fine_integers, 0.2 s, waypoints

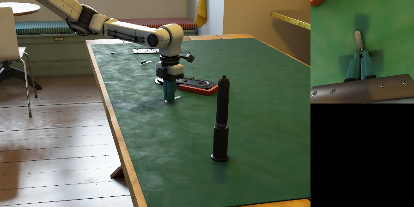R 832 43 15, 0 0 -100, 51 -86 0, 6. Base. Camera 463 -1547 578, 18 92 -34, 98 -19 0
83181,4311,1545,-30286,-8332,-32,593,0,0,0

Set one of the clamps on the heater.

83201,4508,3341,-30326,-8193,-43,21,39,14,-1
